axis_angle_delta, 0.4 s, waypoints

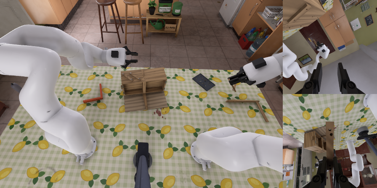R 334 -428 312, -1 73 -68, -99 11 13, 12. L 508 73 278, 0 -100 -1, 86 0 50, 33. Camera -89 3 796, 55 2 -83, 4 -100 0

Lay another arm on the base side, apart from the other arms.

right position: 7.3 14.7 0.0; rotation: 0.73 -0.57 0.39 22.2; gripper: 0.0
left position: 0.0 0.0 0.0
